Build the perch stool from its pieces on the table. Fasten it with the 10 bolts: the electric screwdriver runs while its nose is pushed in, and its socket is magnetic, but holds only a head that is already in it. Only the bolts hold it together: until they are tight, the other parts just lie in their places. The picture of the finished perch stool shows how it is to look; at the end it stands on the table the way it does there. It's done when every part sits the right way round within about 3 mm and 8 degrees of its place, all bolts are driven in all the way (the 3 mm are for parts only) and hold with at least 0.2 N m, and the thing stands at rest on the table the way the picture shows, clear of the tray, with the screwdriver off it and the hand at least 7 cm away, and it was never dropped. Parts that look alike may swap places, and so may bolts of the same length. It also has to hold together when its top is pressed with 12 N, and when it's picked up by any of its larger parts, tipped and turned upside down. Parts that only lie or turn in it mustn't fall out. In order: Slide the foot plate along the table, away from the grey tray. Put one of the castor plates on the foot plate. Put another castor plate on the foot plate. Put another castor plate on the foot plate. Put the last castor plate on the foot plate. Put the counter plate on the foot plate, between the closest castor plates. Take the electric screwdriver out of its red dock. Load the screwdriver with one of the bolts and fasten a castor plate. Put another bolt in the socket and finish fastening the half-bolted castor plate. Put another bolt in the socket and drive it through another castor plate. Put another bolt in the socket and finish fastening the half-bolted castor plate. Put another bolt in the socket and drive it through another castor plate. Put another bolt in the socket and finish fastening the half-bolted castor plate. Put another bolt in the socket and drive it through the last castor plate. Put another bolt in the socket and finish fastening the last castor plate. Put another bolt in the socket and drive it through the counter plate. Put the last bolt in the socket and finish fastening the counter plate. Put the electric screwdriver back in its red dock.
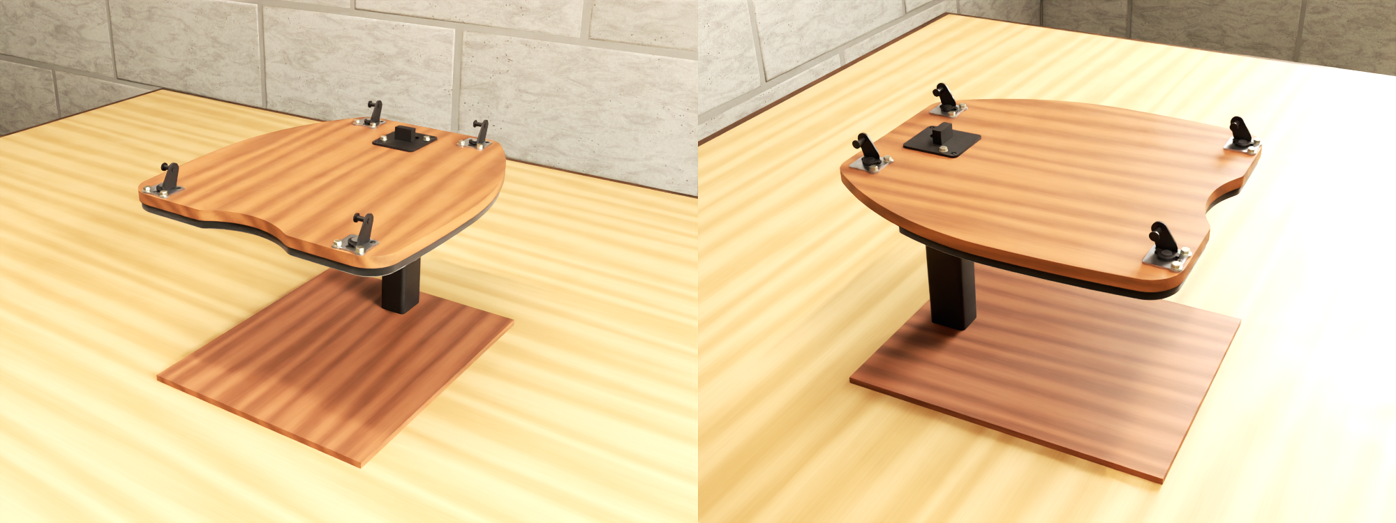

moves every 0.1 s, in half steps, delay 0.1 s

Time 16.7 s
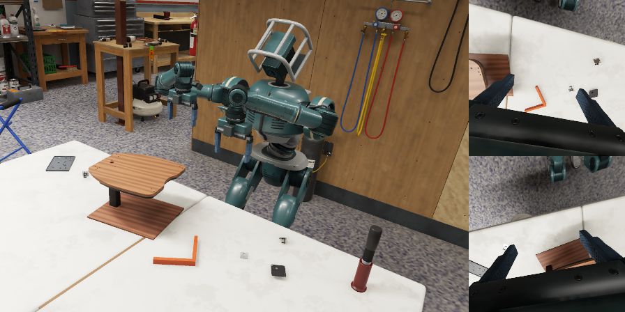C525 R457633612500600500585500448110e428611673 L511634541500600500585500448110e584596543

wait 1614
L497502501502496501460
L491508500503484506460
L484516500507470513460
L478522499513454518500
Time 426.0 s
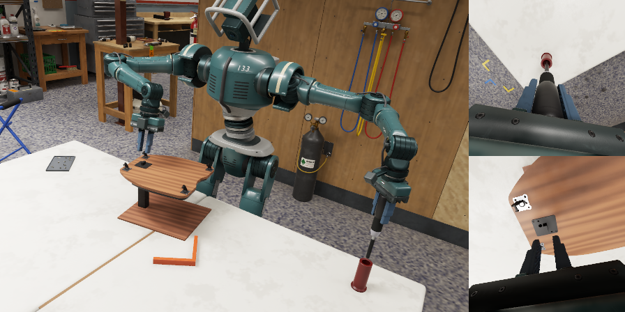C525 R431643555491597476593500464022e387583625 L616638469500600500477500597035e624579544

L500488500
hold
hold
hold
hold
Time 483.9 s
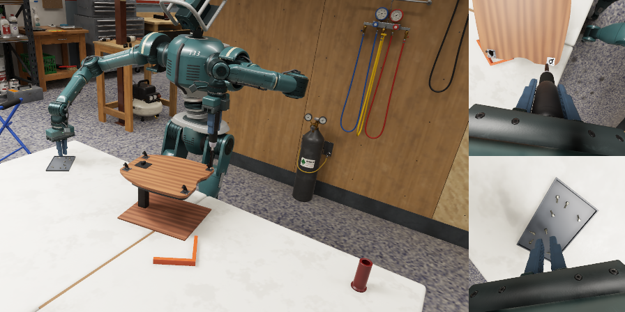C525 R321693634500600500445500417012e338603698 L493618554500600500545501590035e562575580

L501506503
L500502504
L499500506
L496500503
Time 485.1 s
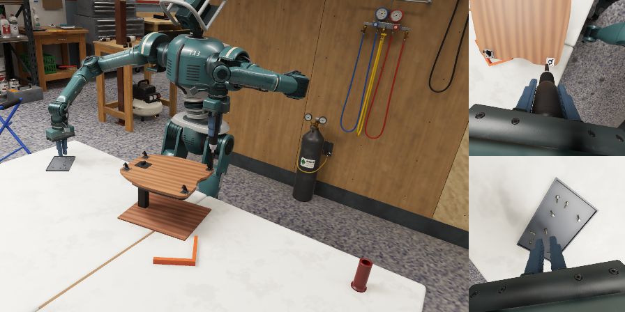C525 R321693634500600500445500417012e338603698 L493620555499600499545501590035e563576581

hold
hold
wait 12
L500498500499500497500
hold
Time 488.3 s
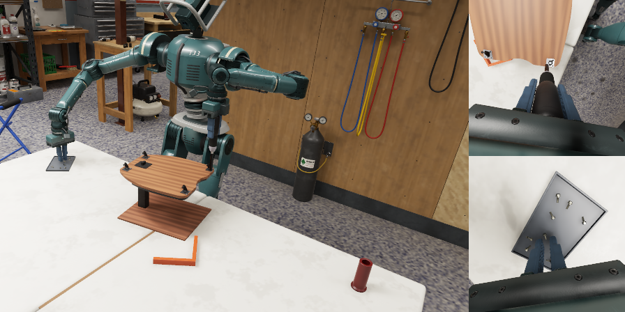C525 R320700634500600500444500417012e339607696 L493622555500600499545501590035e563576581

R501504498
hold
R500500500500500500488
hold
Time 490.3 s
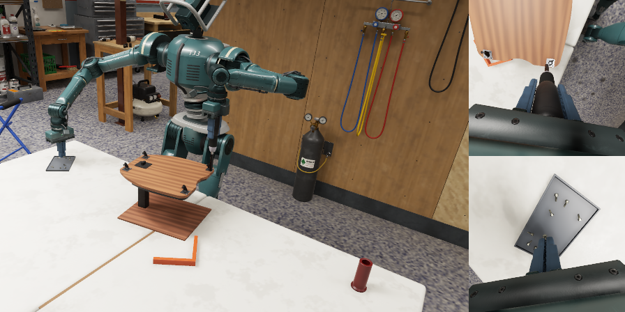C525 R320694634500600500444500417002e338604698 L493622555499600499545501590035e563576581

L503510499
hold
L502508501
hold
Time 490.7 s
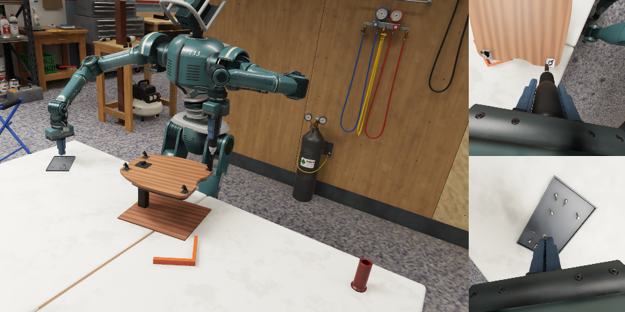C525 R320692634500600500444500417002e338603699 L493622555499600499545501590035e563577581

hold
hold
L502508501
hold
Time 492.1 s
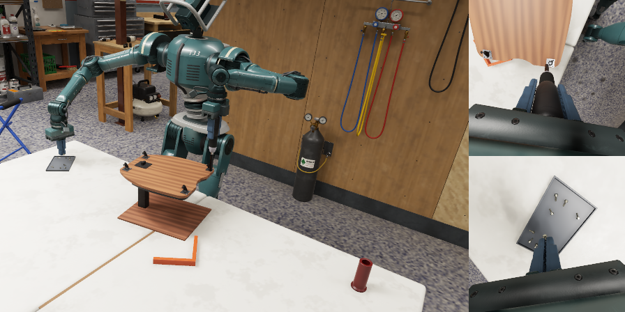C525 R320692634500600500444500417002e338603699 L493622555500600499544501590035e563577581

L502488501
L502476501
L502460501
L499456502
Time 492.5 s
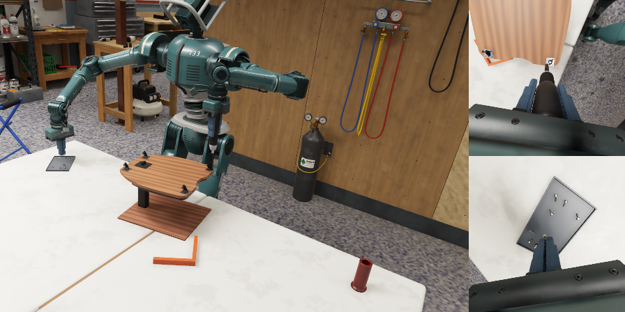C525 R320692634500600500444500417002e338603699 L493619555500600500544500590035e563576581

L498462499
L498472499
L499478497
L500486500
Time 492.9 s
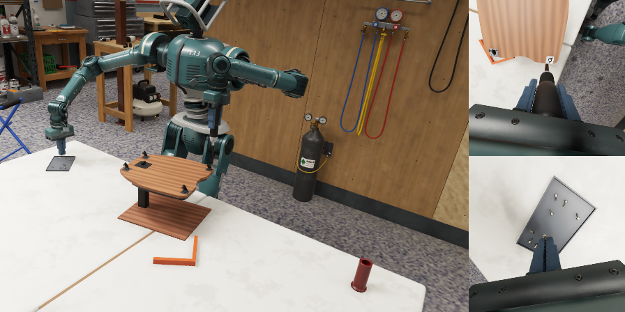C525 R320692634500600500444500417002e338603699 L493612555500600499545501590035e562575580

L500492500
hold
hold
hold
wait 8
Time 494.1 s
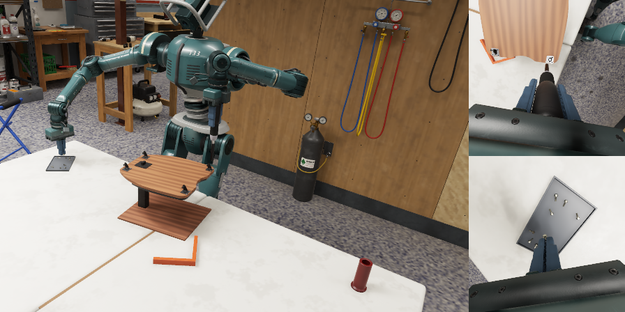C525 R320692634500600500444500417002e338603699 L493611555500600499544501590035e561574580

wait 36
R508494493497500496500 L488496505
R522488485494498490500 L471492511500498500500
R541482472490498481500 L448488519500494500500
R557476463487498474500 L430482527500492500500e448480462
R573472456485496469500 L414478532500492500500
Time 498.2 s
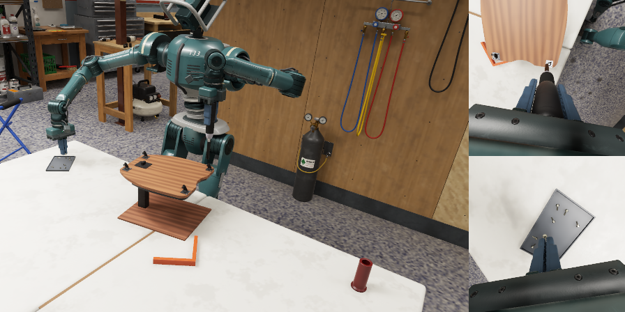C525 R325690631507600496444501417002e338603699 L487610557500600500543500590035e557574576

R583468450481496464500 L399474533500490500500
R586466447480496462500 L393478537500490500500e403474456
R583460445479496463500 L395482538499490502500
R585458446479496463500 L396486539499490502500
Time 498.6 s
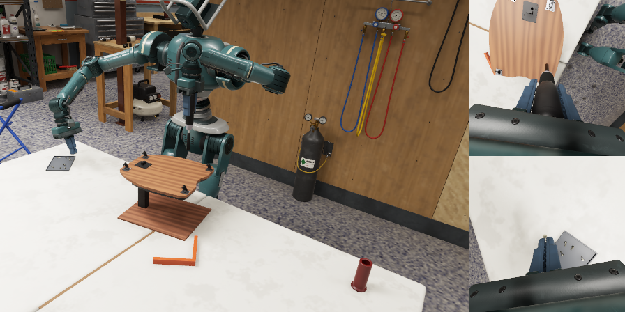C525 R341684621531594485447504415002e338604698 L467606563500600500536500593035e540568567

R587458446477496462500 L395488538500488500500
R586460447477496462500 L395496538500490500500
R585460449477498462500 L394502539499490502500
R583460450479498463500 L397510537499490502500e399486501
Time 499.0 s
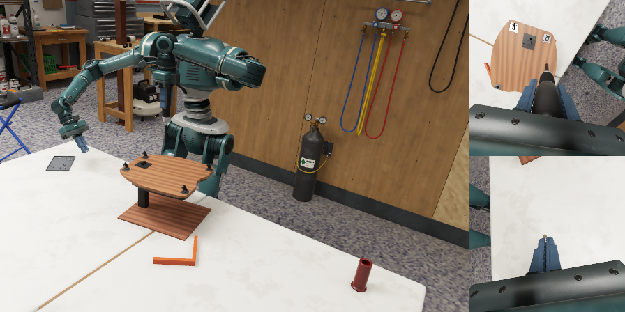C525 R359675610555579473451504413002e340608696 L445604571501600499529500596035e517564562

R581458449479496463500 L399514533500490500500
R582456447476496464500 L398516531500490500500
R583458450476498464500 L399520529499490502500
R576460453480500466500 L408522526499490502500
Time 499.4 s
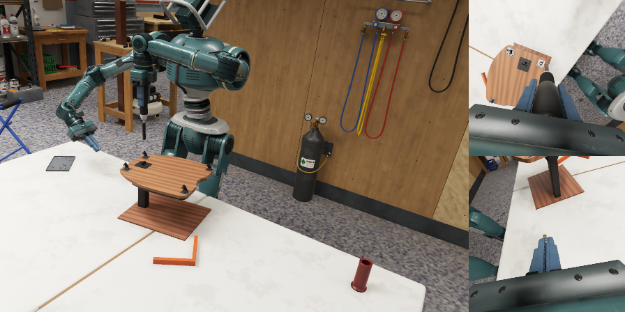C525 R377666599574556464454503411002e343614691 L423607578501600499522500598035e495563563

R565462456481500469500e520532472 L413522525501490503500
R555468462484498475500 L424520522501492503500
R548476467487498479500 L437516518500494500500
R537482475488500484500 L454510513500496500500
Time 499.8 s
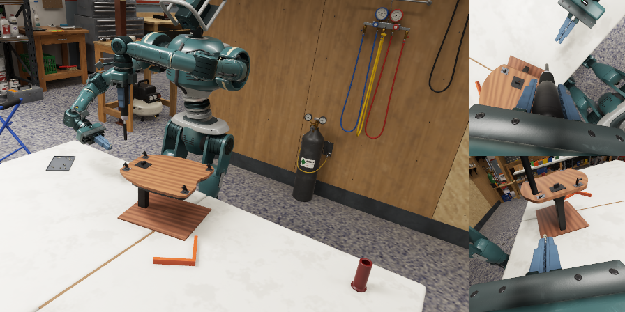C525 R391659590584534458455502411002e347621686 L405611584500600500515500599035e478564568

R527486481491500488500 L467506509499496502500
R514492487 L481504505
R507496495499500497500
hold
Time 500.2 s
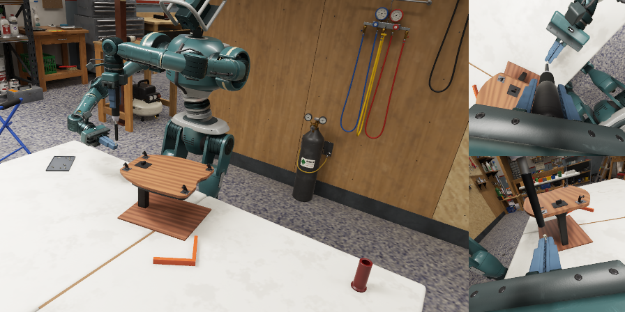C525 R397655586587523457456500410002e351625683 L397613586500600499512501599035e471565572

R500500500
hold
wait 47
L500500500
L500504500
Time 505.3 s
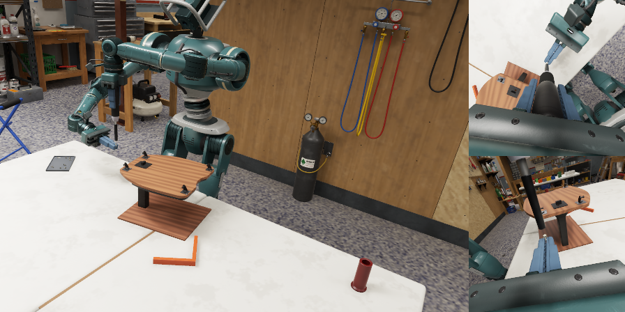C525 R397655586587523457456500410002e351625683 L397613586500600499512501599035e471565572

L500510500
L501514498
R500498500 L501514498
L499510502
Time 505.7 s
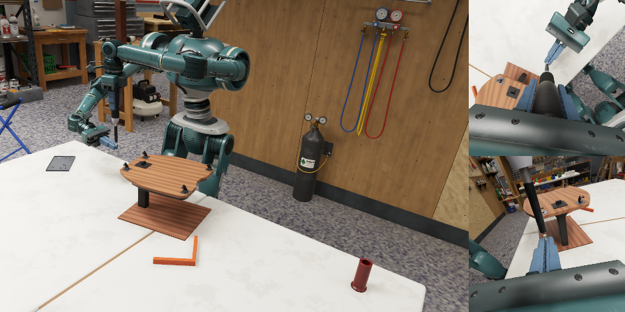C525 R397655586587523457455500410002e351625683 L397616586500600499512501599035e471566571

L498504503
L494502506
hold
L497500501
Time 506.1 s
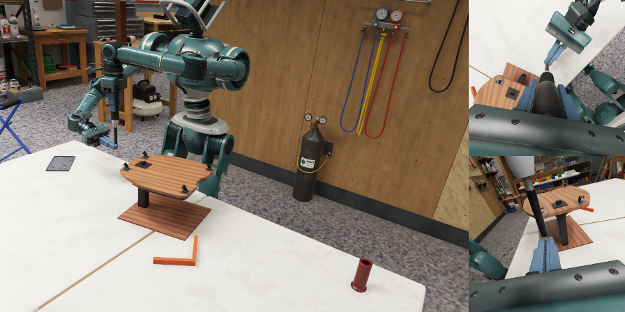C525 R397655586587523457455500410002e351625683 L396617586500600499512501599035e470567572

R500500500 L499498497
L502498497
L505498498
L503498502
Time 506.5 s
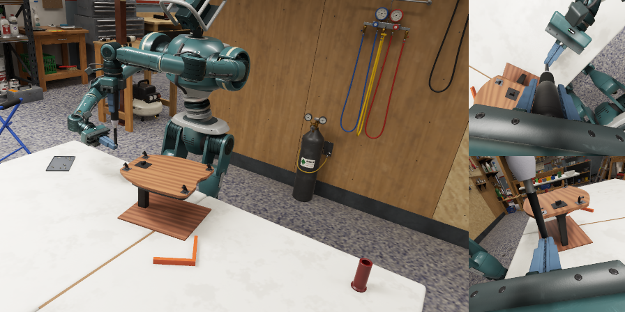C525 R397655586587523457455500410002e351625683 L396617586500600499512501599035e470567572

L503498504
L501500503
hold
L500500500
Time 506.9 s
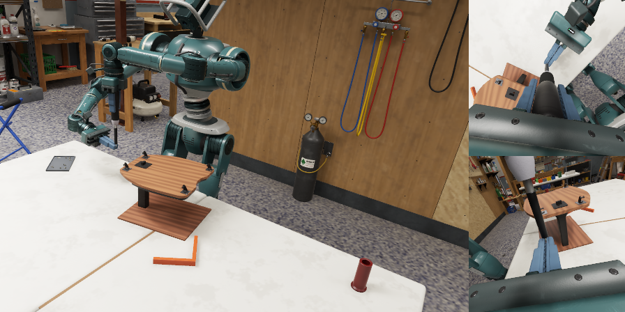C525 R397655586587523457456500410002e351625683 L397617586499600499513502599035e471567571

L500500500501500498500
hold
hold
hold
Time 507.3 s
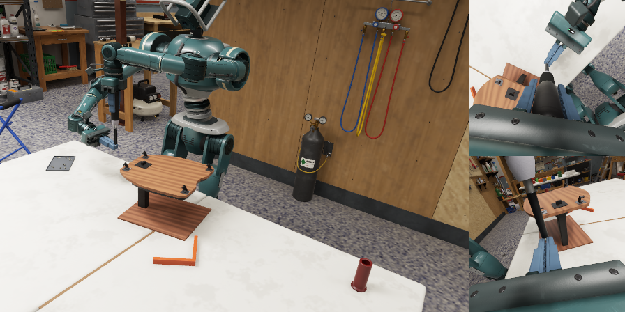C525 R397655586587523457456500410002e351625683 L396618586500600499513501599035e470567571

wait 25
R500498500500500500515 L502502501
R500500500500500500510
hold
hold
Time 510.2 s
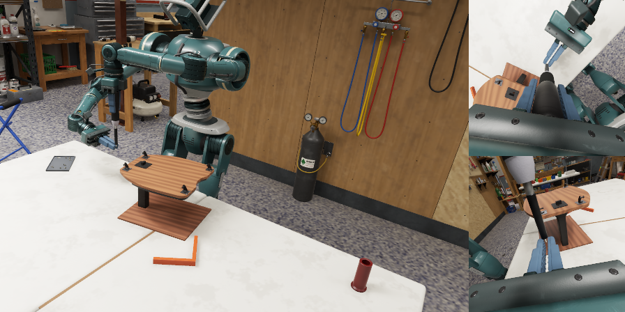C525 R397655586587523457456500410010e351625682 L397618586500600499513501599035e470568571

hold
R489498508 L503488499
R469492515 L508474498
R448498524514504499500 L524464493
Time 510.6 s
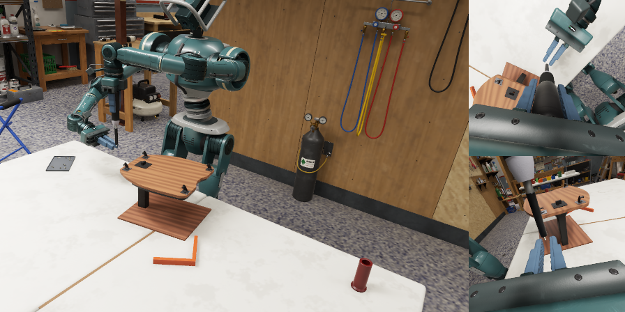C525 R395655586587523457456500410012e351625683 L397617586500600499513501599035e470567571

R431514530539510496500 L545466489
R428528531562518496500 L565470481
R427534528577526497500 L580474476
R435536526582532497500 L584474473500500500500
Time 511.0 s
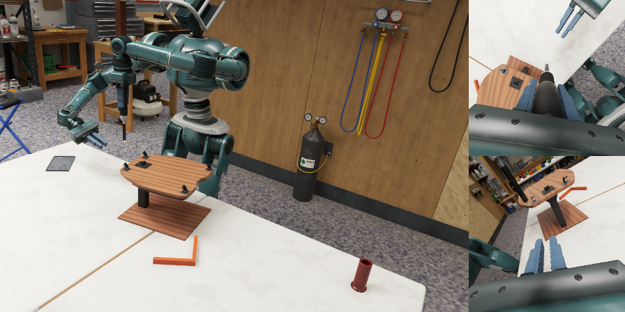C525 R381658592584535458448529420012e346619687 L407610583500600499512501599035e479564568

R436538524583538498500 L585472474
R439540523581544499500 L587474475e585488483
R439538523578548500500 L591478477
R443534524575552501500 L592484474
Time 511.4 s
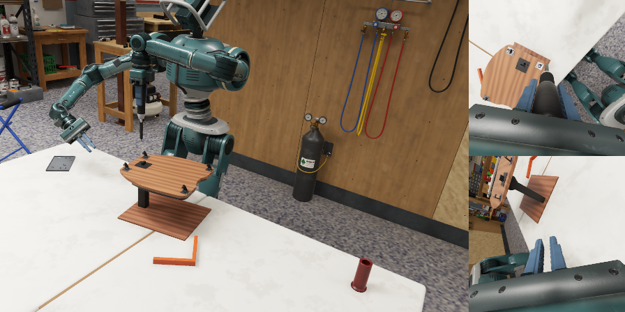C525 R368667597573558463432565466012e341611687 L426606578499600499512501599035e496563563

R443530524573556504500 L593488472
R443530524568560506500 L592492471
R442532523565566506500e490466490 L593496472
R443534521561568509500 L593502476
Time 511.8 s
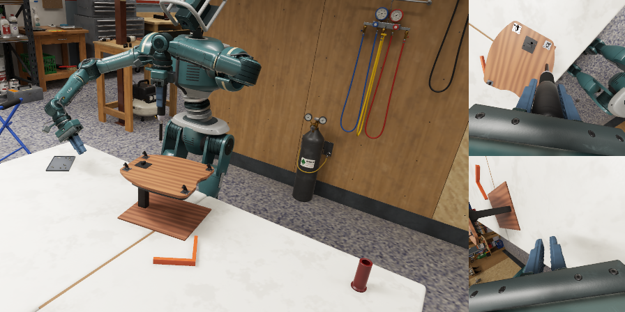C525 R356673602557577471430564531012e339604687 L445603572499600499512501599035e516563562

R443532521558570511500 L592506478
R444532522553572511500 L591510475
R443532521548576513500 L591514475
R440534522543578517500 L590516474
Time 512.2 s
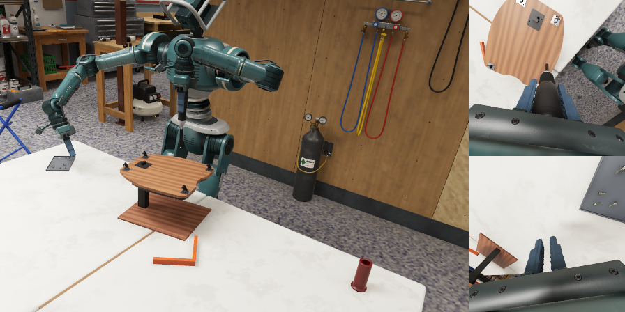C525 R344680607538591481456536582012e338599684 L465605567499600499512501599035e536567565

R438532525541580521500 L589516476
R437532527536580522500 L581514478
R435530526530576521500 L572512481
R439530523522566519500 L560512483
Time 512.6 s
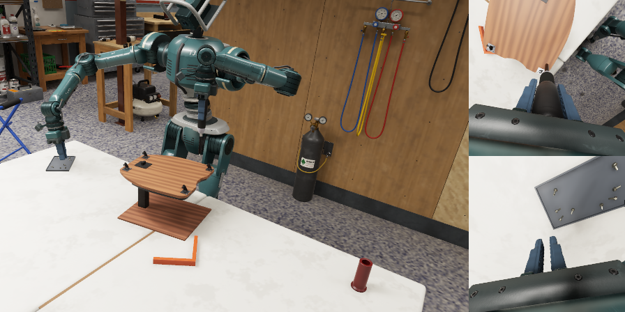C525 R331687612516598492507507600012e338597681 L483609563500600499512501599035e553572574

R444528522515556518500 L553512483
R455524519512544516500 L542510487
R465518513507532513500 L529506493
R477512508504520509500 L515502497
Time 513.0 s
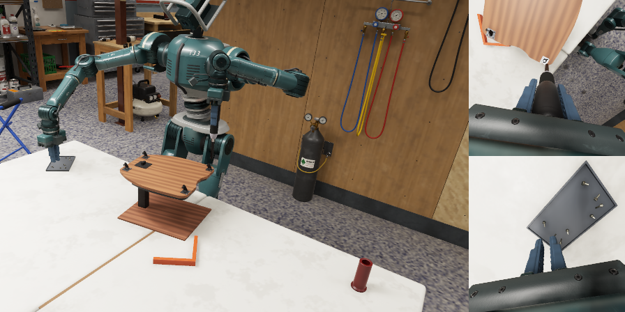C525 R320692615502600499543500591012e339598677 L493612560500600499512501599035e563574581

R491506504 L505500498
hold
hold
R500500500
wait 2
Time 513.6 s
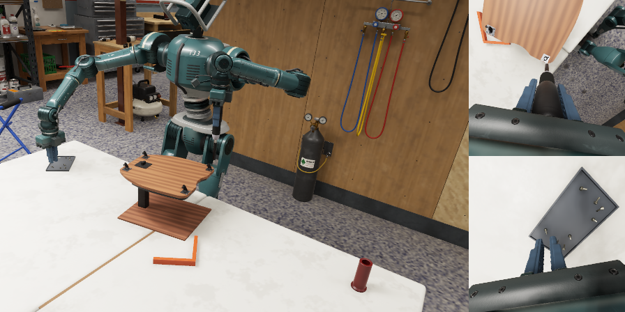C525 R318694616499600500548500588012e339598676 L494612559500600499512501599035e564575582

hold
hold
hold
hold
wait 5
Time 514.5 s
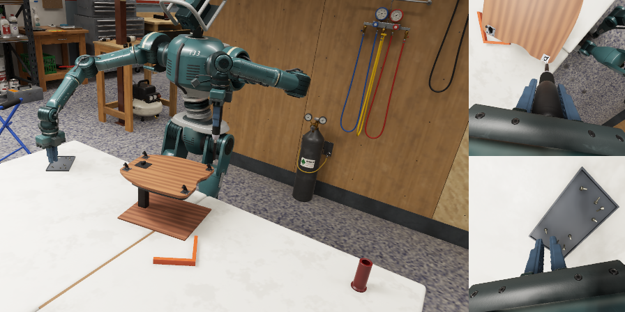C525 R318694616500600500548500588012e339599676 L494612559500600499512501599035e564575582

hold
hold
hold
hold
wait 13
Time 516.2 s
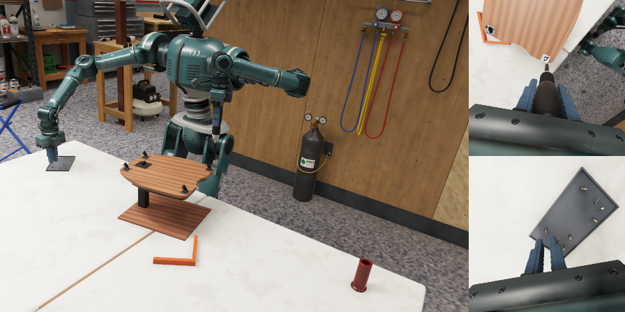C525 R318694616500600500548500588012e339599676 L494612559500600499512501599035e564575582

hold
hold
hold
hold
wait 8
